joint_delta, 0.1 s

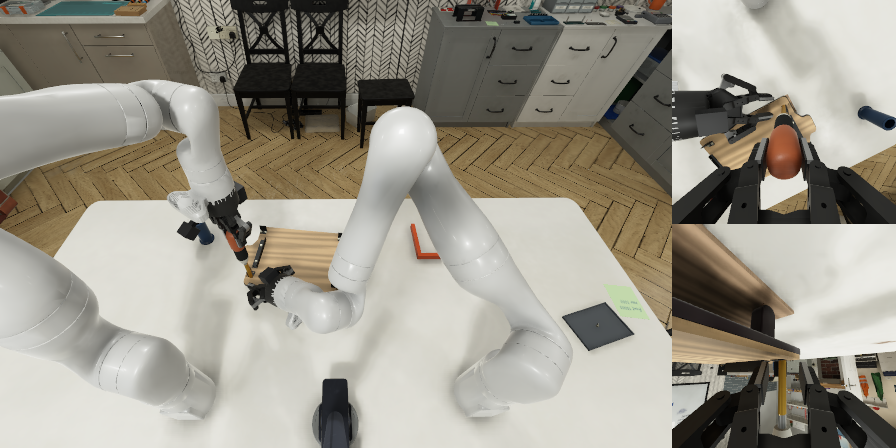R joints 46 51 -42 126 -43 -62 -142, 303 193 873, 52 62 -59, -77 64 0, 34. L joints 13 1 -8 113 0 66 -165, 337 227 1031, 0 0 -100, 57 82 0, 34. Camera -84 -1 1581, 63 -1 -77, -1 -100 0

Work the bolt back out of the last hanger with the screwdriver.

L499503501501499499502491
